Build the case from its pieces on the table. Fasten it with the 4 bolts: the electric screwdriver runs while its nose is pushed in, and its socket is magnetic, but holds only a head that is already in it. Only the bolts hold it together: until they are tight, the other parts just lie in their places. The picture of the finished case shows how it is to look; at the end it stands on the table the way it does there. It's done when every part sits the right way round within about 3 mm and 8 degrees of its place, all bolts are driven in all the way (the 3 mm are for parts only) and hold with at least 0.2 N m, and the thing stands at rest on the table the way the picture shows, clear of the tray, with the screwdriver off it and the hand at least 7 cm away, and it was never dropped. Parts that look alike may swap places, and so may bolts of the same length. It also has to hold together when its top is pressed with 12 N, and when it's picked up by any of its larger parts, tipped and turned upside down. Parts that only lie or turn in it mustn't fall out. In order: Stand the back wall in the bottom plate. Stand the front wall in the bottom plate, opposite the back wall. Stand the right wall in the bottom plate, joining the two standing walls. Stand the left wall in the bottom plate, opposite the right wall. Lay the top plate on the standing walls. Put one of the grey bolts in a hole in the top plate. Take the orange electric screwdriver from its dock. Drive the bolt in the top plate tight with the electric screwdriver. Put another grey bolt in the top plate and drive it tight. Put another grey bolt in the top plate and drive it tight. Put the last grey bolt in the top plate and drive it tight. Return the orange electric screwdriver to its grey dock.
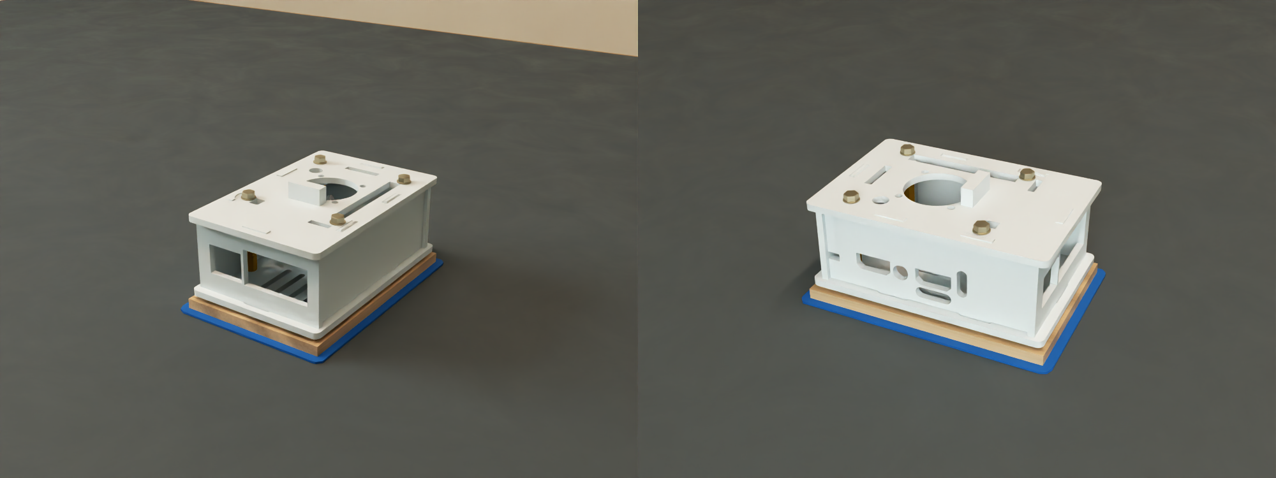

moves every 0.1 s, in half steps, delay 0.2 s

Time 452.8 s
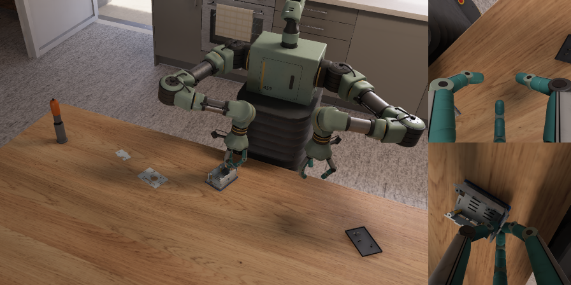C538 R529777575489599490564515576008t500488646i507508646m490508644e468707598 L601754541500600500588500453062t500539641i534481641m466481641e670703542

R495496496
R495494496i501500501
R497494499502500499500m499500500
hold
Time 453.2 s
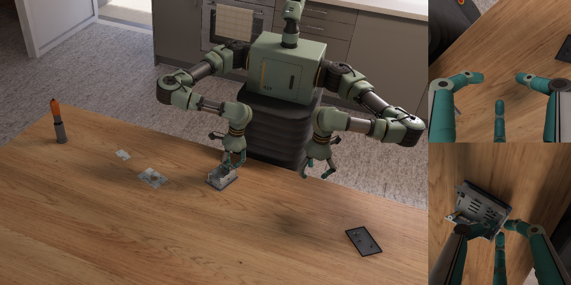C538 R528777574493600494564509576018t500483646i514509646m486509646e467707600 L601754541500600500588500453062t500539641i534481641m466481641e670703542

R502496503i500499500
R503496505
R503494505
R503488505
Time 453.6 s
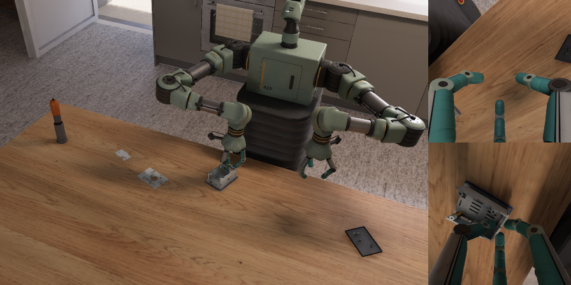C538 R528776574493600494564509576018t500483646i515509647m485509646e467707599 L601754541500600500588500453062t500539641i534481641m466481641e670703542

R502482503498500501500
R501476504497500502500t500497500i502501500m497501500
R499468503493500505500
R498460501493500507500i502501500
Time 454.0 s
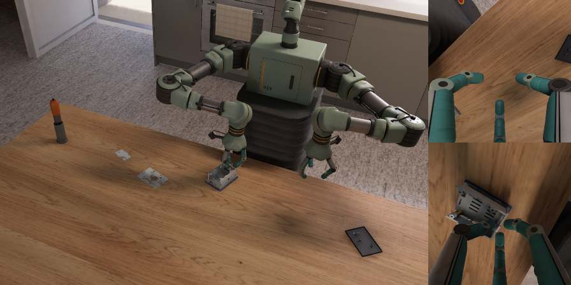C538 R529775574493600494564509576018t500483646i515509647m485509646e467706599 L601754541500600500588500453062t500539641i534481641m466481641e670703542

R498454501490500510500
R497452499488500511500
R497452499488500511500
R496454498490500510500
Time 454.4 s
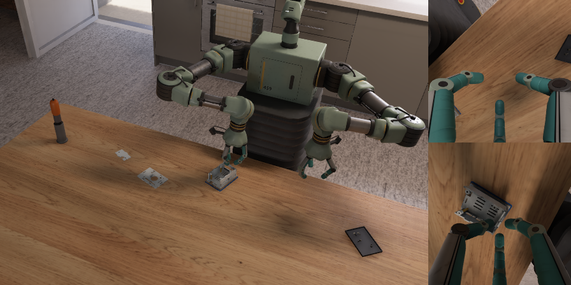C538 R528770574489599490564515575023t500480646i517510647m483510646e468701598 L601754541500600500588500453062t500539641i534481641m466481641e670703542

R497464499
hold
hold
hold
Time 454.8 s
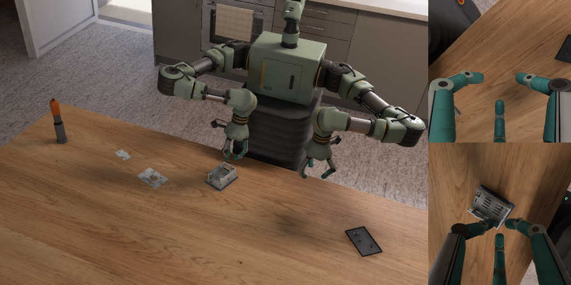C538 R528763573485598485563521575024t500480646i517510647m482510646e469695597 L601754541500600500588500453062t500539641i534481641m466481641e670703542

hold
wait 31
Rt500494502i506503502m495503502
Rt500476506i522512505m479512506
Rt500453504i539523504m463522504
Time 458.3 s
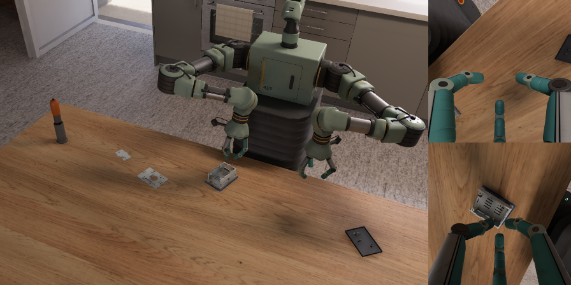C538 R528763573484598485563522575026t500479647i518510647m482510647e469695597 L601754541500600500588500453062t500539641i534481641m466481641e670703542

Rt500448499i543525499m458525499
Rt500464495i535521495m464521495
Rt500480495
Rt500491497
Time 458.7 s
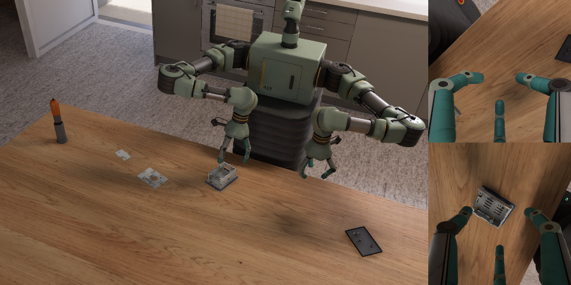C538 R528763573484598485563522575117t500430651i557533651m444532651e469695597 L601754541500600500588500453062t500539641i534481641m466481641e670703542

hold
hold
Rt500502500m501500500
R491498504t500505501i497498501m504498501
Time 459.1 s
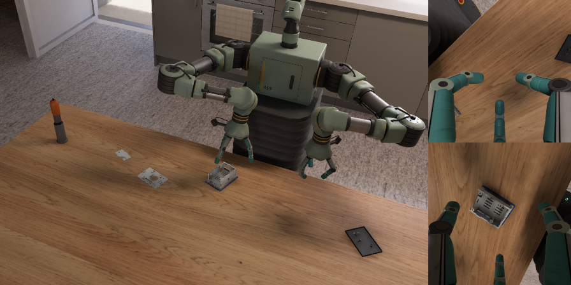C538 R528763573484598485563522575142t500416646i570541647m429541647e469695597 L601754541500600500588500453062t500539641i534481641m466481641e670703542

R477496509501502497500t500509502i492495503m509495503
R453496513t500514504i483490505m517490505
R426498519502502496500t500522505i471483505m528483505
R400498525502502496500t500518503m524486503
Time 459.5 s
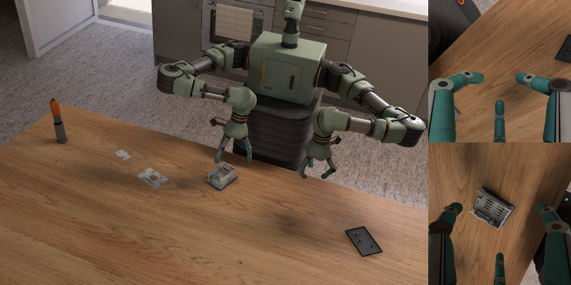C538 R525763574485598485564521574130t500426649i563537650m437536650e467695599 L601754541500600500588500453062t500539641i534481641m466481641e670703542

R381500528504502495500t500518500i476486499m524486499
R371498530505504494500t500507498i491495498m509495498
R363498533505504494500t500511497i488493495m512493495
R361498534505504494500t500491496i519511495m482511495
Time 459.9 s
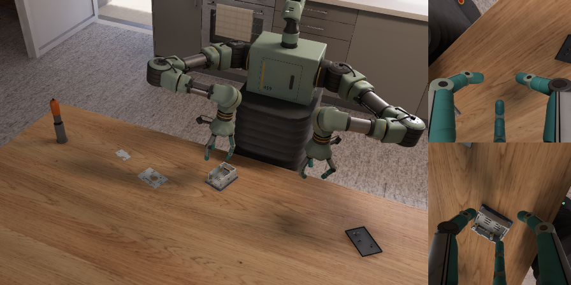C538 R512763577487598487565519574075t500447651i536521652m464521652e458695610 L601754541500600500588500453062t500539641i534481641m466481641e670703542

R361498537505504494500t500490497i516509496m484509496e438496639
R361498537505504494500t500491498i517510498m482510498
R358498537505504494500t500501498i503502498m497502498
R355498536505504494500t500504499i497498499m503498499
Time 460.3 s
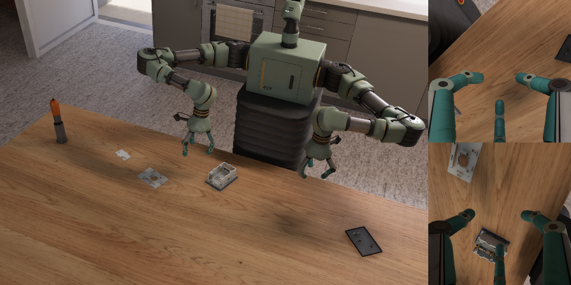C538 R488763582490599490567514573097t500441647i548528647m452527647e443695636 L600754541500600500588500453062t500539641i534481641m466481641e670703542

R355498536505504494500t500509500i489493499m511493499
R357498535505504494500t500515500i481489498m519489498
R358498537504504495500t500524496i472484493m529484493
R360500536504504495500t500523496i475486493m525486493
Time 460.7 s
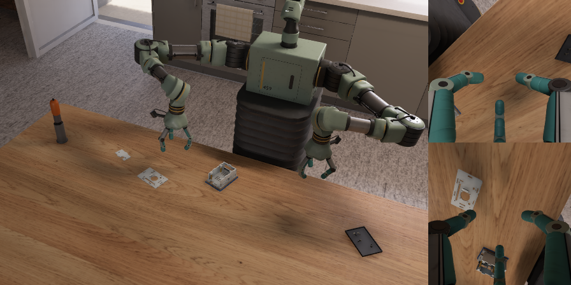C538 R466763587494600494569509572077t500450647i539522646m461522646e439696654 L600754541500600500588500453062t500539641i534481641m466481641e670703542

R361498537504504495500t500498500i507504501m493504501
R363500533507504495500t500493501i512507502m487507502
R366500534507504495500t500494498i508504495m492505495e500496524
R373512531505502497500t500499498i507504501m493504501
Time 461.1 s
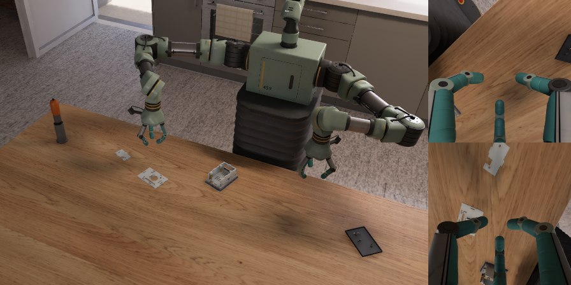C538 R445763593497600496571505571054t500461645i529517644m471517644e438697665 L600754541500600500588500453062t500539641i534481641m466481641e670703542

R382528530505502497500t500505498i496498499m504498499
R399546526t500511496i490494497m510494497
R417558523502502499500t500516494i480489490m520488490
R436560517t500514493i482490490m518490490
